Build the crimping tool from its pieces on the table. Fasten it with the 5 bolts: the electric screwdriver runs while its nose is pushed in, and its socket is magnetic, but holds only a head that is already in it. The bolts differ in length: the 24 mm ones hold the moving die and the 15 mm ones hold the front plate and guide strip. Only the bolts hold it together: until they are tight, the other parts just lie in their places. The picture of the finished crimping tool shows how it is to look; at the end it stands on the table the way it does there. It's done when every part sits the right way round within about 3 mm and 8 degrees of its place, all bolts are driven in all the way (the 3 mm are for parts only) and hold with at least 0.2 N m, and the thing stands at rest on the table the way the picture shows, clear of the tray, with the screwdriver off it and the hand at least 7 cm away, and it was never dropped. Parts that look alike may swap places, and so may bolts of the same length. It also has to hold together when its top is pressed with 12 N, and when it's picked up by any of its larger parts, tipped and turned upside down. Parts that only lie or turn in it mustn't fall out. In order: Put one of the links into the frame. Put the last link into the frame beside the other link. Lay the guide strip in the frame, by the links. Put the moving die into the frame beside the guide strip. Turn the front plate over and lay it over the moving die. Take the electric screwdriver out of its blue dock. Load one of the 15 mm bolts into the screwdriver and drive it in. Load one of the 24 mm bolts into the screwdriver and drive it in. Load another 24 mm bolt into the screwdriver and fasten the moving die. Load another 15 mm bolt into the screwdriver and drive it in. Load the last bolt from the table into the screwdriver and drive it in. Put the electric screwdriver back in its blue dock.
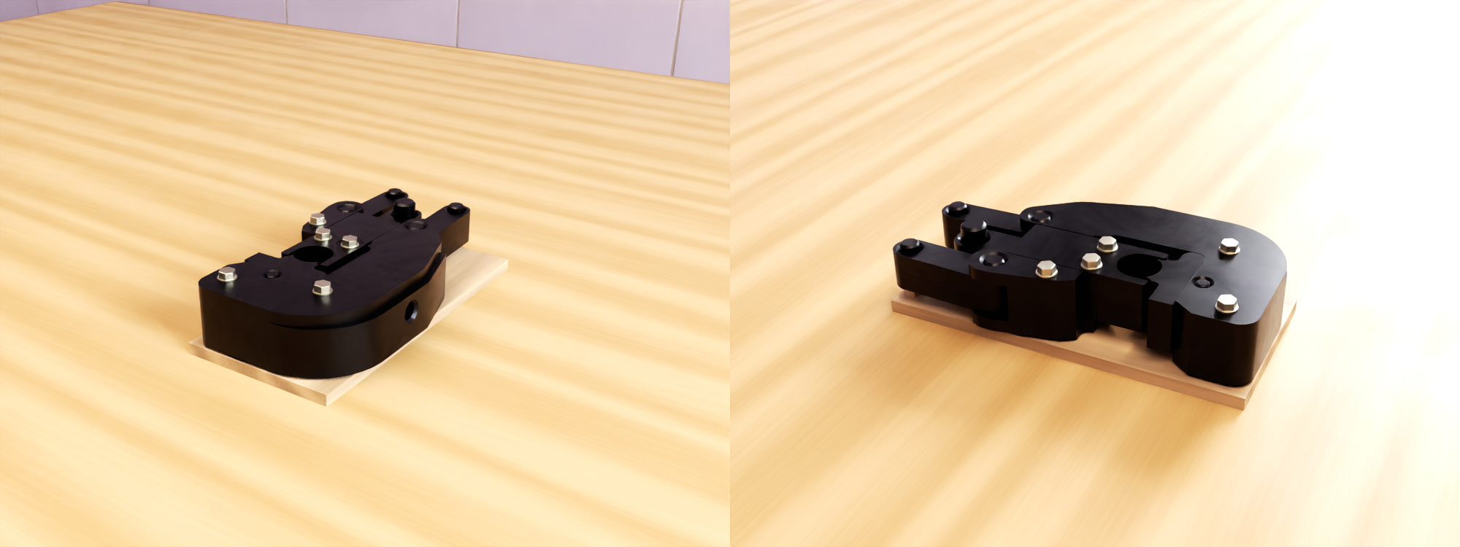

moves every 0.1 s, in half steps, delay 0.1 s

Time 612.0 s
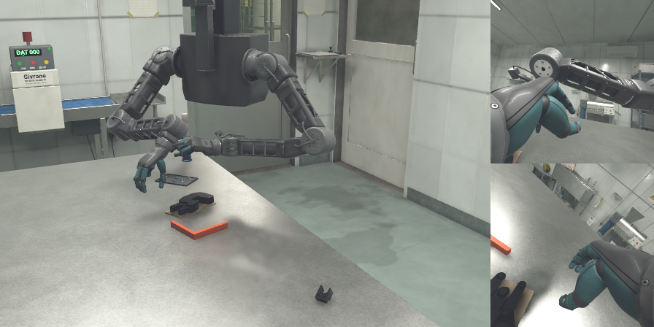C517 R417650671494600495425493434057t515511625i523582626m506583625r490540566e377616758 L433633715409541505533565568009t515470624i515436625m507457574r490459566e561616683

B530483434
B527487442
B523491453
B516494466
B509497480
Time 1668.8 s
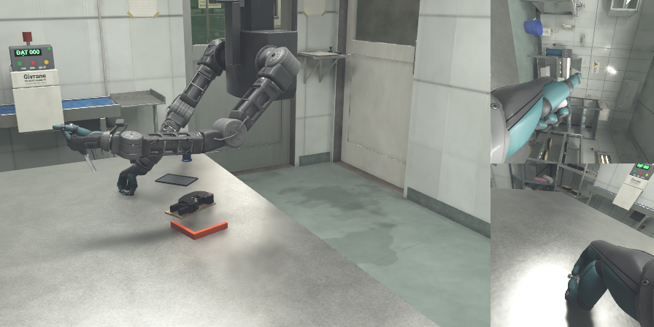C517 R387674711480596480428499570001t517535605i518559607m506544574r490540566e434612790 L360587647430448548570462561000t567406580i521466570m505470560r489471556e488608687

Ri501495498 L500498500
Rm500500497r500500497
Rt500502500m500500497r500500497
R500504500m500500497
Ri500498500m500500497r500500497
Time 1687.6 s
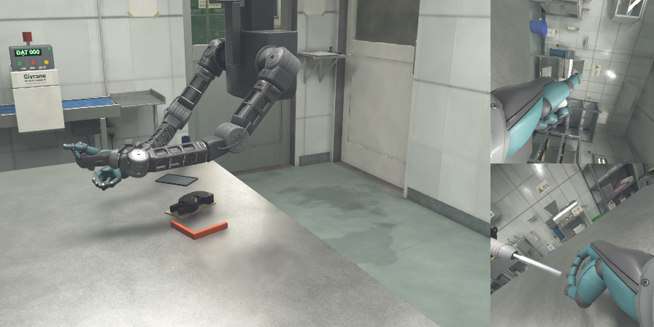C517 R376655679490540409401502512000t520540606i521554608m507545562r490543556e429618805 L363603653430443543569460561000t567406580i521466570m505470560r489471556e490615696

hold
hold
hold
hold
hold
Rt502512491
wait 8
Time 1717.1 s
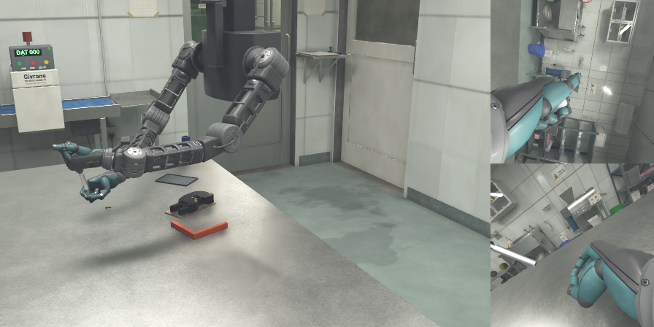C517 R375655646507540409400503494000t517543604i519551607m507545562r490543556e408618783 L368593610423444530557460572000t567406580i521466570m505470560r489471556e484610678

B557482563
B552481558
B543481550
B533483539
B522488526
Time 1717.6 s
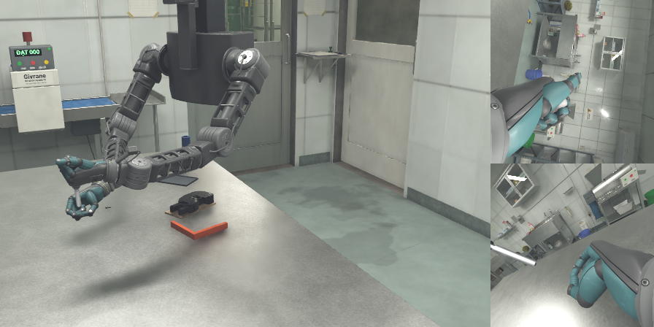C517 R378654611526540412404502472000t517543604i519551607m507545562r490543556e380618750 L378592574418444513540461583000t567406580i521466570m505470560r489471556e478610665

B510495513
hold
hold
hold
hold
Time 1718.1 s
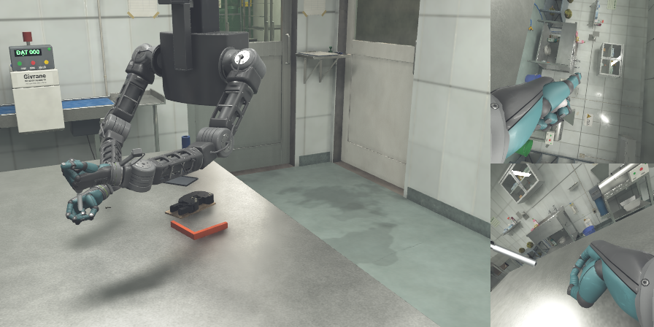C517 R380655607530540413405503469000t517543604i519551607m507545562r490543556e375618743 L382593570418444510537460584000t567406580i521466570m505470560r489471556e477610663

hold
hold
hold
hold
hold
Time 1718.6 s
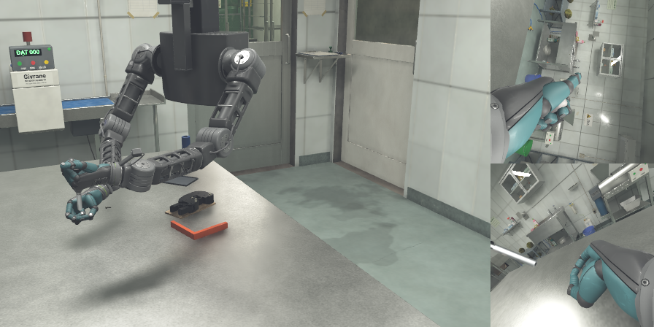C517 R379655607530540413405503469000t517543604i519551607m507545562r490543556e375618743 L381593570418444510537460584000t567406580i521466570m505470560r489471556e477610663

hold
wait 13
R500500503 L499500502
R501502517504506501500t502505498i501495497m500500502r500500502 L496510510506504500500
R501506538510512504500t501498500i500502499m500499505r500498506 L493522523510510501500
R503506564516518506500t501493502i499506501m500499509r500499507 L491536540514516499500
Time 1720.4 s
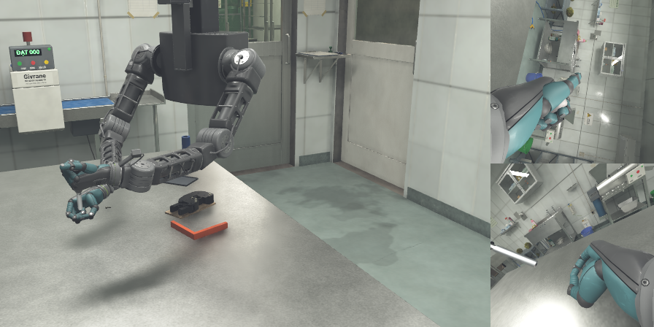C517 R379655611525543414404503473000t517543604i519552607m507544564r490542558e374619746 L381595572419443510540457581000t567406580i521466570m505470560r489471556e478611664

R506504582522522506500t501492502i499507501m500499506e490522547 L488544550518520500500
R506506590526524507500t500493502i499506501r500499505 L484552555521524500500
R505510592526526507500t500496501m500500502 L480550557523524501500
R503508588527524505500e502520537 L481548555523524498500
R502506586529524504500m500500502 L482548554523524498500
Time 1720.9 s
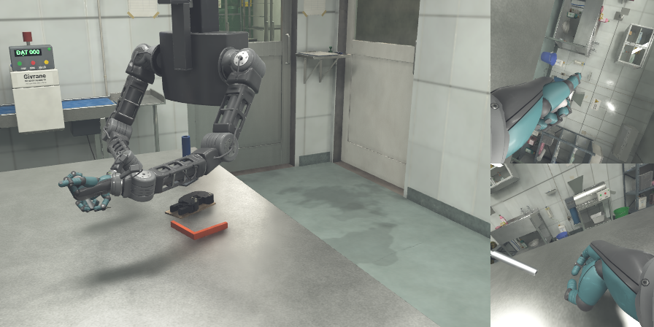C517 R380658635504563423400501495002t517534607i518560608m507543572r490540566e373625759 L377609588421440516555443561000t567406580i521466570m505470559r489471556e481617669

R500506585530522502500m500500502 L485544551523522498500
R500508585531522501500m500500502e506510527 L486542552524522497500
R500512585533520499500 L486542552525522495500
R504516583532518496500 L488542550525522495500
R506516582534518495500 L490542547525522495500
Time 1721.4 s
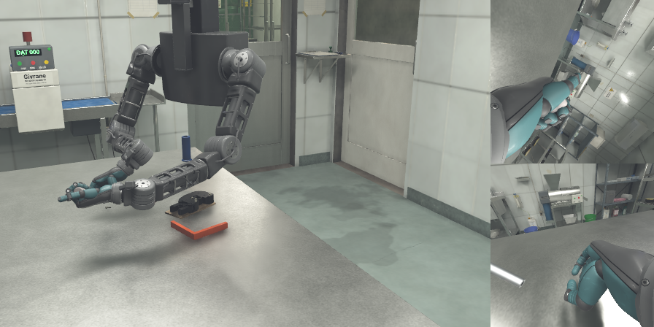C517 R380661657492581442401500513003t518534607i518560608m507543574r490540566e375628765 L373619601423438518563432537000t567406580i521466570m505470559r489471556e483619671

R506516582534518495500e508508518 L490540547524522497500
R507516578532516494500 L489536546524520497500
R505514571529514494500 L486532546522518496500
R504512556525510495500 L491524535517514496500
R501510538518508497500 L494518522511508496500
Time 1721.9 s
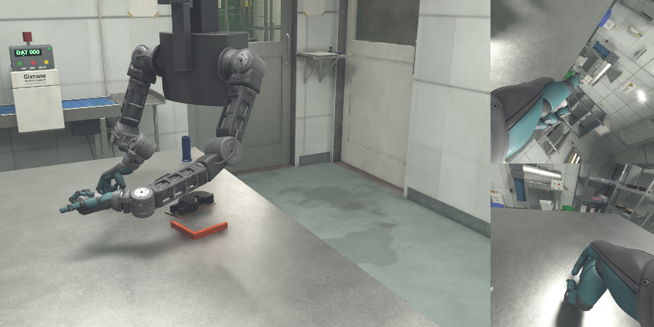C517 R382665679491594468404500527003t518534607i518560608m507543574r490540566e377631771 L371630614425436518566425509000t567406580i521466570m505470559r489471556e483621673

R501506517 L496508507504504498500
R500502503 L499502502501502498500
hold
hold
hold
hold
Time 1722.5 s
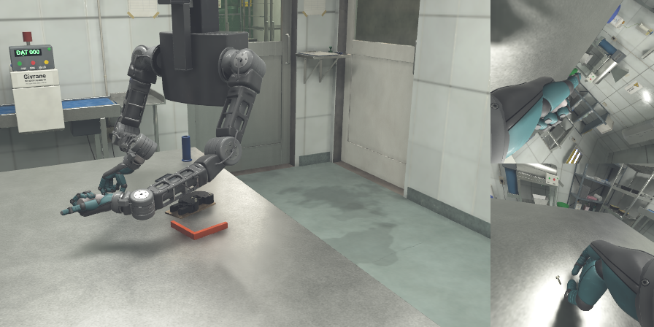C517 R382666683491596474404499529003t518534607i518560608m507543574r490540566e378631772 L371631615425437518565424505000t567406580i521466570m505470559r489471556e483621674

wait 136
R500500497501504498500
R500504494501510498500
R498506487500518500500
R495508482499526502500
R494514479500528500500e543504469
R495520482500528500500
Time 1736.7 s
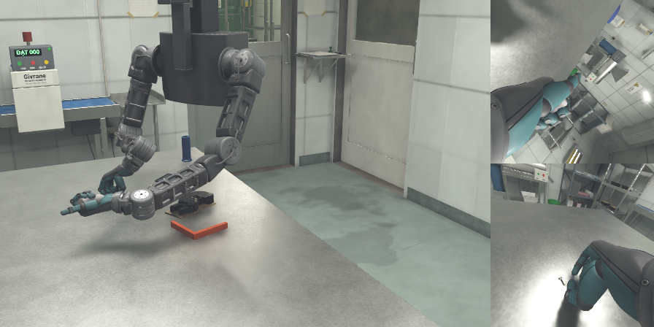C517 R381668681488596475409499542003t518534607i518560608m507543574r490540566e383631768 L371631615425437518565424505000t567406580i521466570m505470559r489471556e483621674

R496526486500520500500
R499528492500510500500
R500522497
hold
R500502500
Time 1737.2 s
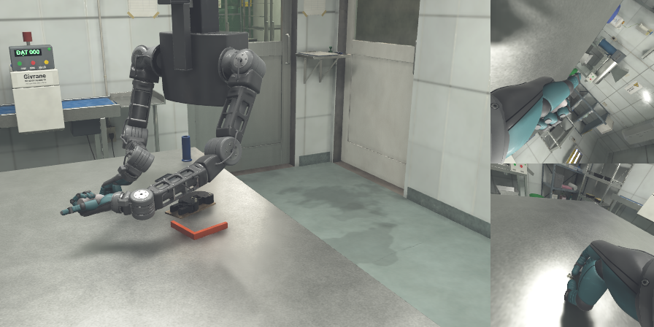C517 R381674678485596478416499555003t518534607i518560608m507543574r490540566e390632763 L371631615425437518565424505000t567406580i521466570m505470559r489471556e483621674

hold
hold
hold
Rt500499500
hold
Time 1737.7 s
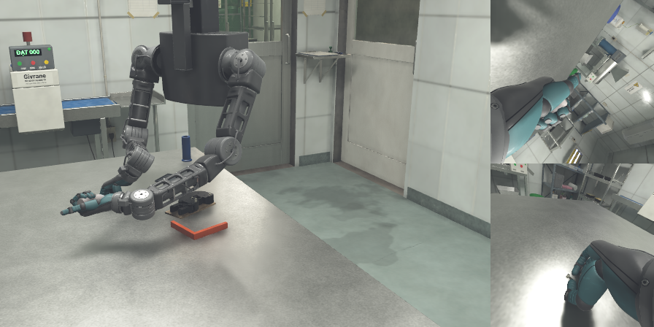C517 R381674678485596478416499555003t518534607i518560608m507543574r490540566e390632763 L371631615425437518565424505000t567406580i521466570m505470559r489471556e483621674

R500504500
R500506500
R500508500
R500510500
R500508500
R500506500t500503501i500497501
Rt500502500i500498500
R500504500t501504498i501496498m500500497r500500497
Rt501505498i501495498
Rm500500497r500500497
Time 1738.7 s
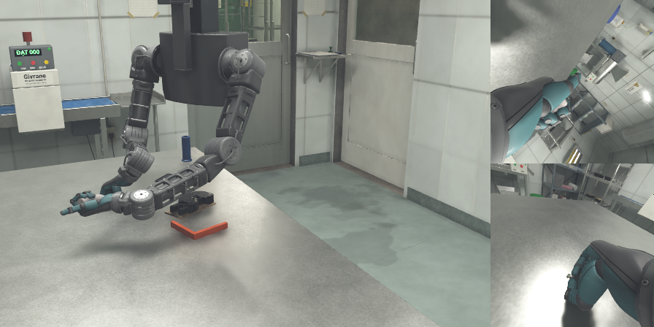C517 R381675678485596477416499555000t518536605i519558607m507543572r490540564e390632763 L370631615425437518565424505000t567406580i521466570m505470559r489471556e483621674

R500502500m500500497r500500497
R500504500t500502500i500498500m500500497
R500506500t499501500i500500501m500500497r500500497
Ri500499500m500500497r500501497
Rt499502500i500498500m500500497
